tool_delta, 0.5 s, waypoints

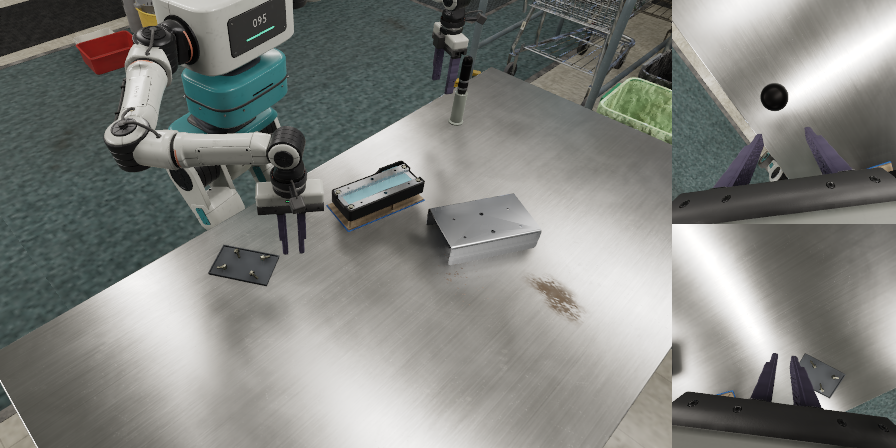R -81 831 772, 0 100 0, -99 0 -10, 22. L 336 830 1459, 1 100 0, 31 0 -95, 76. Base. Camera 1745, 1 70 71, 100 -1 0

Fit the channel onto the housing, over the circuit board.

R501505500500500501500 L499506500500499501500 B500500491
